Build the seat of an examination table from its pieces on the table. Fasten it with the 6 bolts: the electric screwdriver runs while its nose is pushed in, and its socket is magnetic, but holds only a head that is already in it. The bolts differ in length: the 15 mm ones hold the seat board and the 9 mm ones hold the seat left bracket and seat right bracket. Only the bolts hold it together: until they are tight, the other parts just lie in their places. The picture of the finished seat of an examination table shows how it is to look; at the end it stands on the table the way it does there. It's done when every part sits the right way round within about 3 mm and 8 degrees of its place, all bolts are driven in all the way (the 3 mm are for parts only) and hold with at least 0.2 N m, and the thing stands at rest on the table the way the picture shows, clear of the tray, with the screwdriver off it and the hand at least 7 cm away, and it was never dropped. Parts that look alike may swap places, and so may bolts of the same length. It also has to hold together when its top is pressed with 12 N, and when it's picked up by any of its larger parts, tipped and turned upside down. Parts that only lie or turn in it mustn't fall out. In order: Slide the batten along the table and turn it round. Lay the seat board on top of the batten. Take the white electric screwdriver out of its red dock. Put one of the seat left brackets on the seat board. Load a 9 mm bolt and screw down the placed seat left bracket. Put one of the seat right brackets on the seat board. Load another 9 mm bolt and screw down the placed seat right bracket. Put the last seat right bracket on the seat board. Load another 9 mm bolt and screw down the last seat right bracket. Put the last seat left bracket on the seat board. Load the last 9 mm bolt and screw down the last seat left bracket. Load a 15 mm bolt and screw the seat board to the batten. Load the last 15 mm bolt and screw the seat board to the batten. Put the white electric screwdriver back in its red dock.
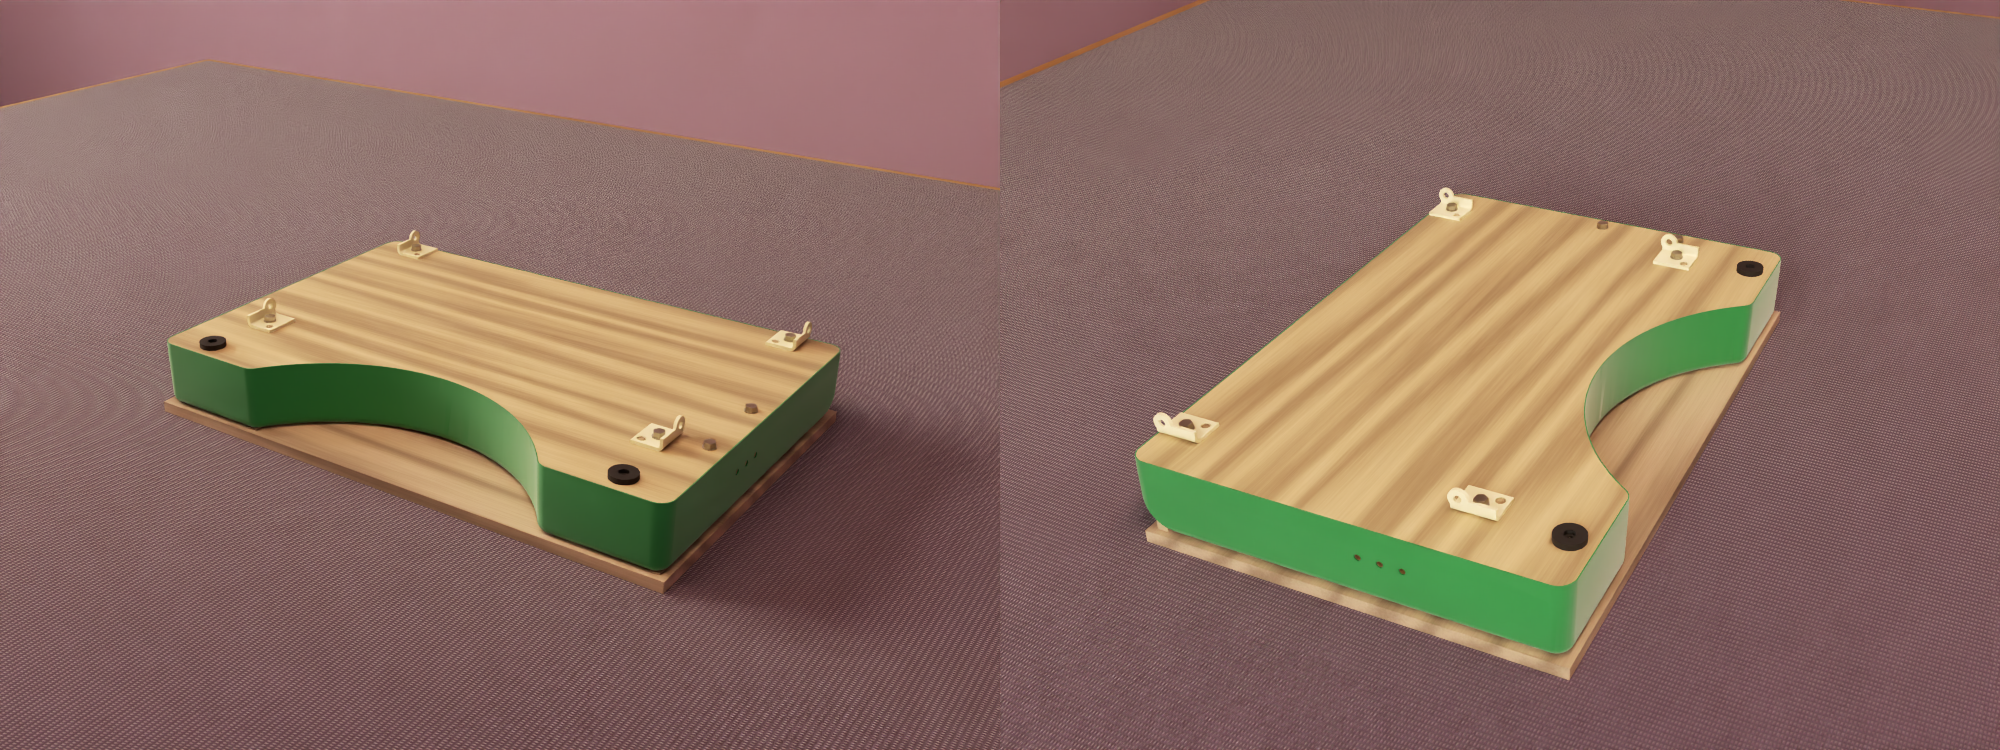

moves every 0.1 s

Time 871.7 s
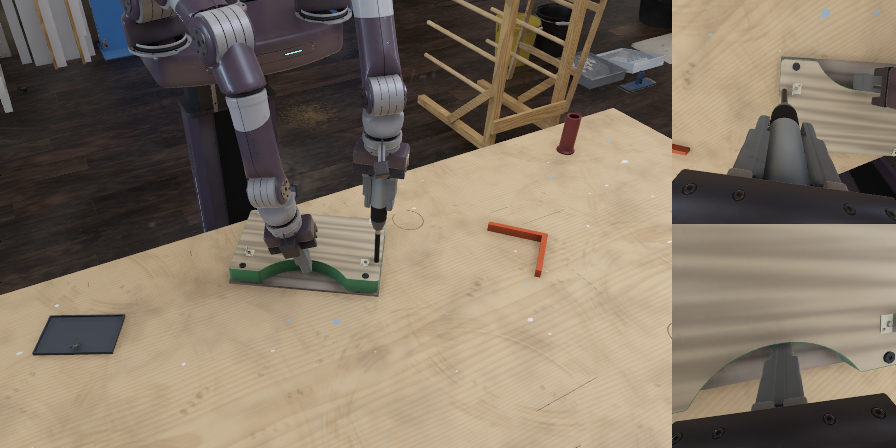C538 R484716488526595515596474495000e452597501 L520677490500600503403500525032e509567533

hold
hold
hold
hold
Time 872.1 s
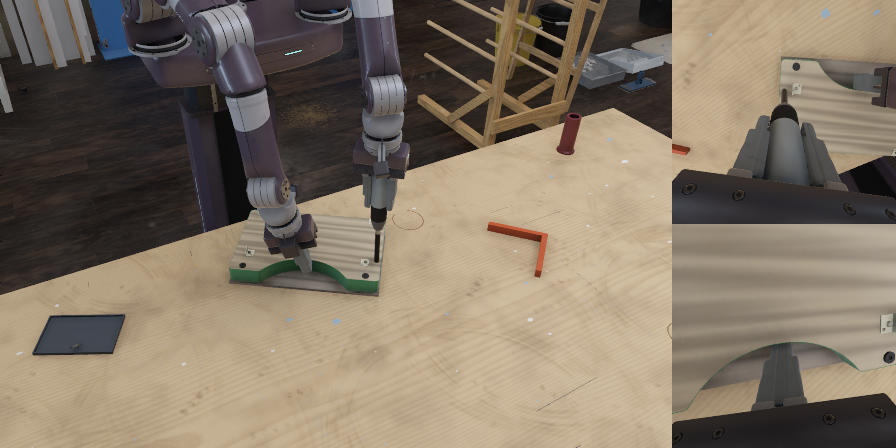C538 R484716488526595515596474495000e452597501 L520677490500600503403500526032e509567533

hold
hold
hold
hold
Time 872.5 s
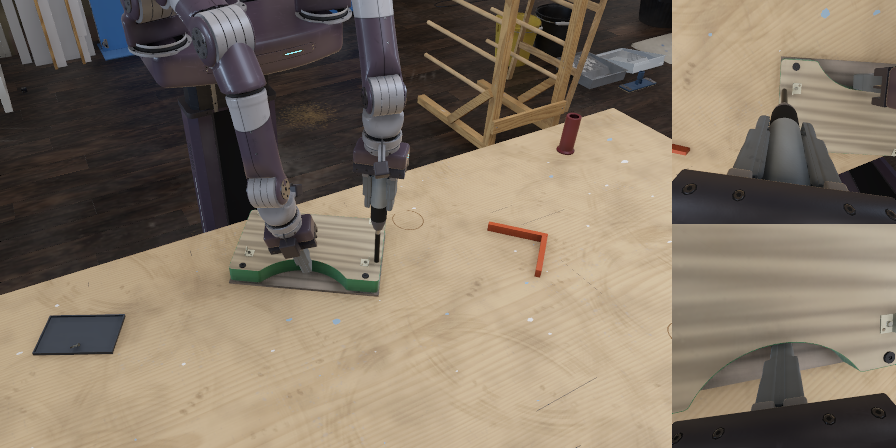C538 R484716488526595515596474495000e452597501 L520677490500600503403500525032e509567533

hold
hold
hold
hold
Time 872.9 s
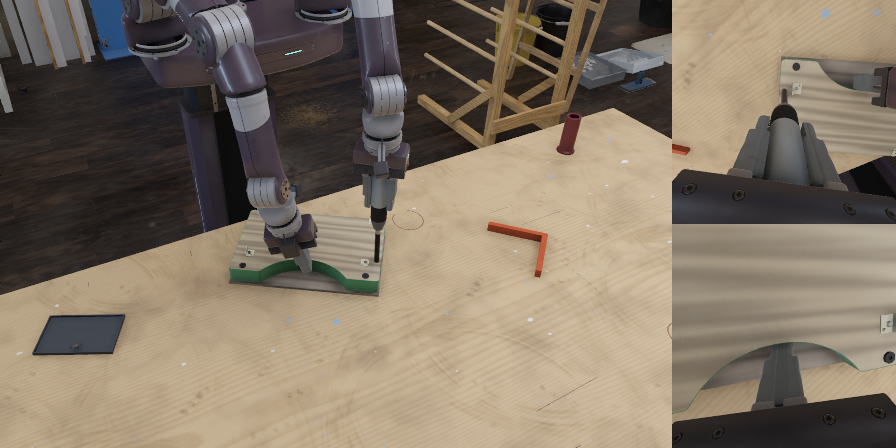C538 R484716488526595515596474495000e452597501 L520677490500600503403500526032e509567533

hold
hold
hold
hold
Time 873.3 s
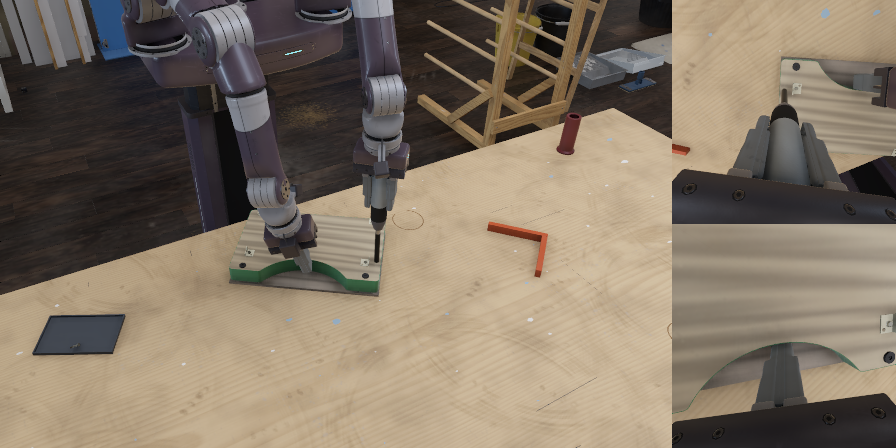C538 R484716488526595515596474495000e452597501 L520677490500600503403500525032e509567533

hold
hold
hold
hold
